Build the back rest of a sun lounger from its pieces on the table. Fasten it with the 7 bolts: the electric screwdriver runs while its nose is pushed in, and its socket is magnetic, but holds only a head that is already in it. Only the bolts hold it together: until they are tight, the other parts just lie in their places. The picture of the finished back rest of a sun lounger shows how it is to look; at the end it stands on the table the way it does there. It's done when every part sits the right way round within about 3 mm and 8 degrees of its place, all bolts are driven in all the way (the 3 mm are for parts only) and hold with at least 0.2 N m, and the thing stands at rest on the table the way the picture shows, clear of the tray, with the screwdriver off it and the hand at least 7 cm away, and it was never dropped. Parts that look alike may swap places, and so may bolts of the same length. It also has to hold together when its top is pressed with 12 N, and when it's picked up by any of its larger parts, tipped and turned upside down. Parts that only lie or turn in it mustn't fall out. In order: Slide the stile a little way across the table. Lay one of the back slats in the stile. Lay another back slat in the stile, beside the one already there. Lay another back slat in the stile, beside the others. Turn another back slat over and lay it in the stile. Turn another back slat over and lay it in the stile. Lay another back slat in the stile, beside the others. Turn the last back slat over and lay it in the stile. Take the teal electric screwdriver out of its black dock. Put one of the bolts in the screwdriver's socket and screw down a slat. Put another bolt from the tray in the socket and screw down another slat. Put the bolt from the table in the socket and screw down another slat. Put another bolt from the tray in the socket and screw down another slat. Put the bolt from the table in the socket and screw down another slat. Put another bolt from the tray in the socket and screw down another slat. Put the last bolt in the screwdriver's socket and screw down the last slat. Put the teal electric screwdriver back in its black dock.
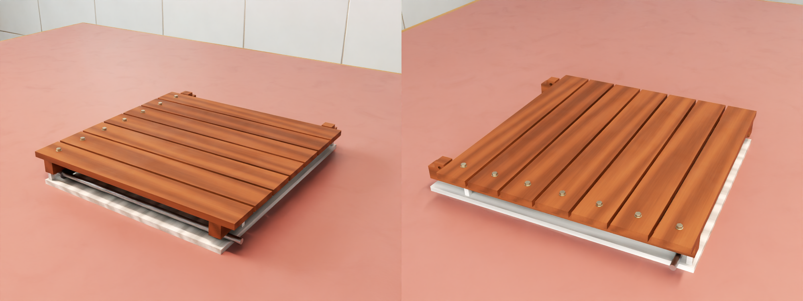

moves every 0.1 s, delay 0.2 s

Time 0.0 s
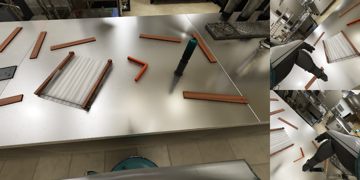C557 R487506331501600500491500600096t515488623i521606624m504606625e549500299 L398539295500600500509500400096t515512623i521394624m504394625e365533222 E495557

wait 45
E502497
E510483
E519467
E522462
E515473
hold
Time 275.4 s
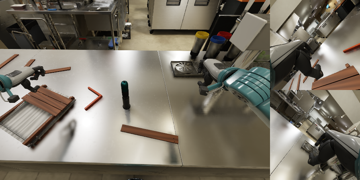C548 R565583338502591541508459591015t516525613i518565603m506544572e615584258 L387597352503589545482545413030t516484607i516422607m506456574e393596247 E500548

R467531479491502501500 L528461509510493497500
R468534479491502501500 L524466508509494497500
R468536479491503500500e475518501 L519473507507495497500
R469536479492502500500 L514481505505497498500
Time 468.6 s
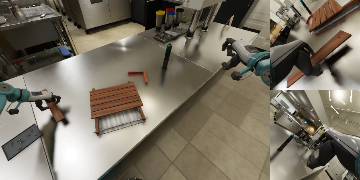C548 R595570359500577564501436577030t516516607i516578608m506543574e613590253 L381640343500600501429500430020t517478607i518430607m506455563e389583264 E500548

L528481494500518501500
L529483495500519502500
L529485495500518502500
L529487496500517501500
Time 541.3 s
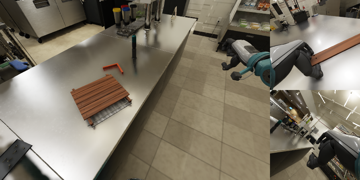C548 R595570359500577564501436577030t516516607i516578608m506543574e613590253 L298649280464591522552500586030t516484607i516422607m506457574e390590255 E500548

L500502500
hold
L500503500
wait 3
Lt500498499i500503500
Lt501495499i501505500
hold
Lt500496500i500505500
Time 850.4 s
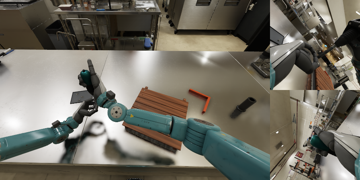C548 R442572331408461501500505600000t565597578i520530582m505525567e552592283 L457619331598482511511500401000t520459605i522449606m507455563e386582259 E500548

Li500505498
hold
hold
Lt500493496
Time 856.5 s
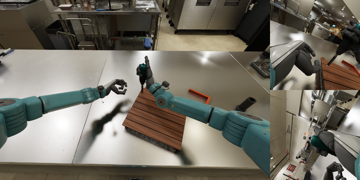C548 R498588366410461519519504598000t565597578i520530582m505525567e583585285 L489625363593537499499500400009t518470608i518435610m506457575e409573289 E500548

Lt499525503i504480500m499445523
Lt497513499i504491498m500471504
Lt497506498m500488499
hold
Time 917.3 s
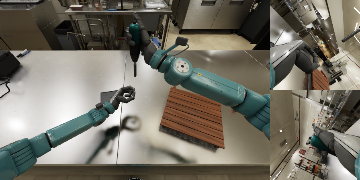C548 R487537342408461493490505599000t566597578i520530582m505525566e595571289 L502610342598481501501500400000t518459605i519446607m507455563e411598268 E500548

R499525504500509499500 L500499500500491500500
R499527504500511499500 L500499499500490500500
R500526503500510500500 L501500499500490500500
R500524502500509500500 L500501499500491500500
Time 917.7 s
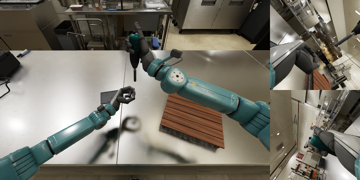C548 R487545343408461502500505600000t566597578i520530582m505525566e593577287 L502609342598482510510500401000t518459605i519446607m507455563e413603261 E500548

R500519503500506499500 L499500499500493500500
R499514502500503499500 L499500499500496500500
R500508501 L500500500500498500500
R500504501500501500500 L500501500500499500500
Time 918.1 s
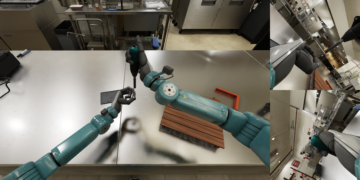C548 R487555345409461514513505599000t566597578i520530582m505525566e590585283 L502610342596482522523500403000t518459605i519446607m507455563e420609252 E500548

R500502500 L500500500
hold
hold
hold
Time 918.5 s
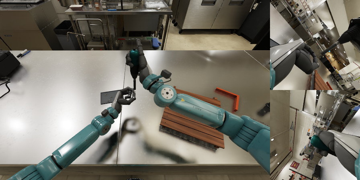C548 R487558345409460515514505599000t566597578i520530582m505525566e589587281 L502610342595482524525500403000t518459605i519446607m507455563e421610251 E500548

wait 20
Lt500495497
hold
hold
hold
hold
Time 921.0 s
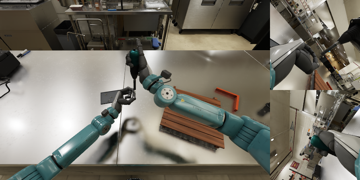C548 R487558345409460515514505599000t566597578i520530582m505525566e589587281 L502610343595482524525500403000t518459605i519447607m507455563e421610251 E500548

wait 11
R500501500
hold
R500501500
hold
R500501500
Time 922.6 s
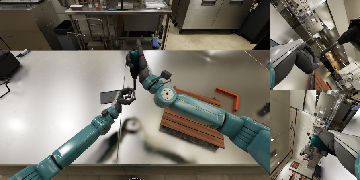C548 R487558345409460515514505599000t566597578i520530582m505525566e589587281 L502610343595482524525500403000t518459605i519447607m507455563e421610251 E500548

R500501500
R500501500
R500501500500500499500
hold
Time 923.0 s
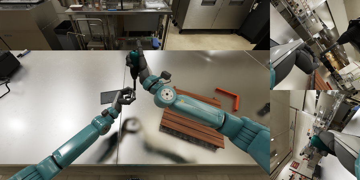C548 R487559345409460515514505599000t566597578i520530582m505525566e589588281 L502610343595482524525500403000t518459605i519447607m507455563e421610251 E500548

R500501500
R500501500
R500501500
R500501500
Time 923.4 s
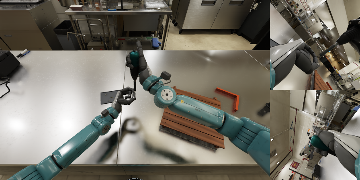C548 R488559345409461515514505599000t566597578i520530582m505525566e589588281 L502610343595482524525500403000t518459605i519447607m507455563e421610251 E500548

hold
R500501500
hold
R500501500
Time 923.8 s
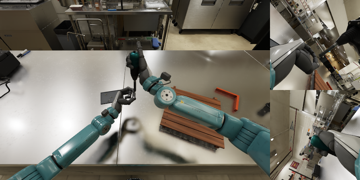C548 R488560345409461515514505599000t566597578i520530582m505525566e589588280 L502610343595482524525500403000t518459605i519447607m507455563e421610251 E500548

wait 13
R500500500
hold
R500501500
hold
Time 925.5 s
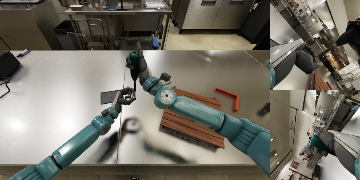C548 R488561345409461515514505599000t566597578i520530582m505525566e588589280 L502610343595482524525500403000t518459605i519447607m507455563e421610251 E500548

hold
R499500500
R499501500
hold
hold
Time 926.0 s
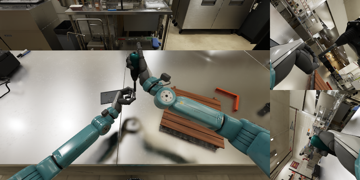C548 R488561345409461515514505599000t566597578i520530582m505525566e588589280 L502610343595482524525500403000t518459605i519447607m507455563e421610251 E500548

R500500500
R500501500
hold
hold
R500500500
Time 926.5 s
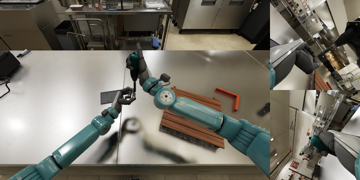C548 R487562345409461515514505599000t566597578i520530582m505525566e588589280 L502610343595482524525500403000t518459605i519447607m507455563e421610251 E500548

R500501500
hold
hold
R500501500
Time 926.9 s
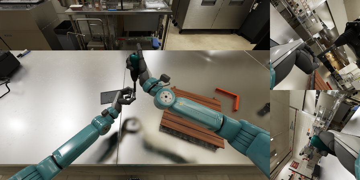C548 R487562345409461515514505599000t566597578i520530582m505525566e588590279 L502610343595482524525500403000t518459605i519446607m507455563e421610251 E500548

hold
Lt501495498
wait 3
Li501507495
hold
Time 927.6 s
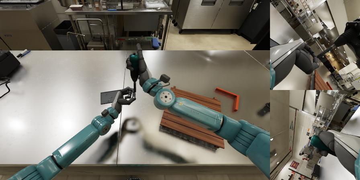C548 R487562345409461515514505599000t566597578i520530582m505525566e588590279 L502610342595482524525500403000t518459605i519446607m507455563e421610251 E500548

hold
hold
hold
hold
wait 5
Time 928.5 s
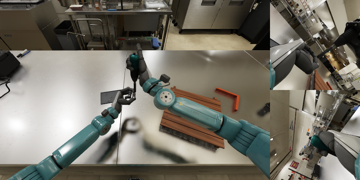C548 R487562345409461515514505599000t566597578i520530582m505525567e588590279 L502610343595482524525500403000t518459605i519446607m507455563e421610251 E500548

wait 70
Lt501496498i501505496
Lt500499500i500502499
Lt500501500i500499500
hold
Lt500502500i500498500
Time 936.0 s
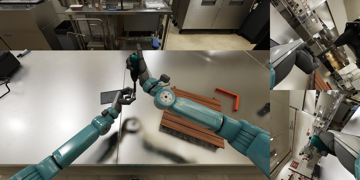C548 R487562345409461515514505599000t566597578i520530582m505525567e588590279 L502610343595482524525500403000t518459606i519446607m507455563e421610251 E500548

Lt500503500i499497500
Lt500506500i499494500m500500501
Lt500508500i499493500m500501505
Lm500501506
Lt500504501i500497501m500500506
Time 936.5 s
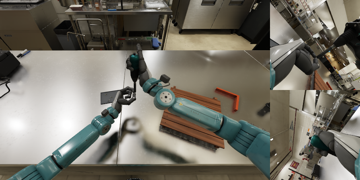C548 R488562345409461515514505599000t566597578i520530582m505525566e588590279 L502609343595482524525500403000t518463606i518442607m507455563e421610251 E500548

Lm500500506
Li500499500m500501505
hold
R499498499
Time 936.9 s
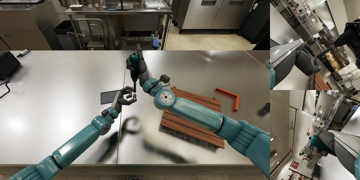C548 R488562345409461515514505599000t566597578i520530582m505525566e588590279 L502610343595482524525500403008t518469606i518437608m507456570e421610251 E500548

R499497499 L498500499m500500501
R500494500 L495501498
R501491501 L490502497
R504490502500501499500 L486502497500501501500
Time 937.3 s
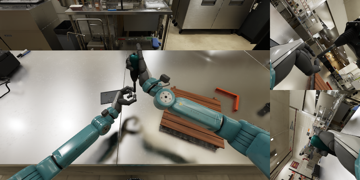C548 R487562345409461515514505599000t566597578i520530582m505525566e588590279 L502610342595482524525500403007t518469606i518436608m507457573e421610251 E500548

R507492503500502499500 L484502498500501502500
R514499506500505499500 L489502502500503505500
R521506509500507500500 L496502506500505508500
R530514513500510500500 L504501511499507512500
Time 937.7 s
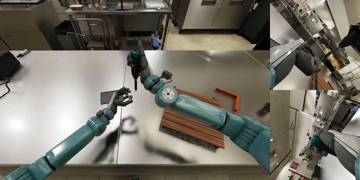C548 R489559346409461516516505599000t566597578i520530582m505525566e590587281 L497611341596483524524500403008t518469606i518436608m507457574e415608250 E500548

R537519516501512500500 L511499515499509514500
R540522518501513500500 L515498517499510516500
R539522519500513500500 L516499517498509517500
R535520517500512500500e506504491 L516499517498509517500
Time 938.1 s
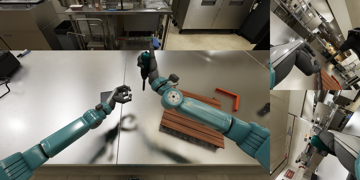C548 R501564351413460528529504596000t566597578i520530582m505525566e594590276 L498611345599498514514502401008t518469606i518436608m507457574e409601261 E500548

R530517515500511500500 L515499517499509516500
R521513511500508500500 L514499516499508514500
R513509507500505500500 L513499514499507513500
R507504503500503499500 L510499510499506510500
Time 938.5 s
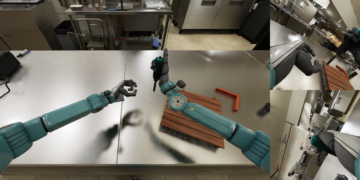C548 R516572359419460543545504589000t566597578i520530582m505525566e596592271 L505612352598522500500502400008t518469606i518436608m507457574e408586279 E500548

L506499506500504507500
hold
R499499500
L500499500
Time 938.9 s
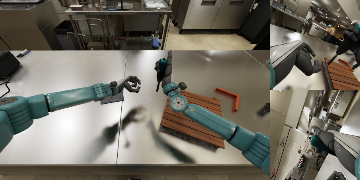C548 R520575361421460547550503587000t566597578i520530582m505525566e596593270 L509613356593535493492500400008t518469606i518436608m507457574e412573291 E500548

hold
L500500500
hold
hold
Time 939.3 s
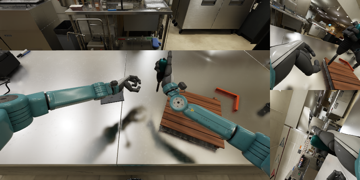C548 R520575361421460547550503587000t566597578i520530582m505525566e596593270 L509612357593537492491500400008t518469606i518436608m507457574e412572291 E500548

hold
hold
hold
hold
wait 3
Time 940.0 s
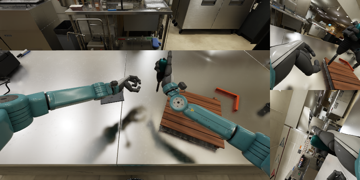C548 R520575361421460547550503587000t566597578i520530582m505525566e596593270 L509612356593537492491500400008t518469606i518436608m507457574e412572291 E500548

B500499500
B500492500
B500477500
B500462500
B500453500
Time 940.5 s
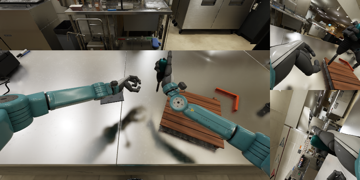C548 R520575361421460547550503587000t566597578i520530582m505525566e597593270 L509612356593536492491500400008t518469606i518436608m507457574e413572291 E500548

B500454500
B500462500
B500477500
hold
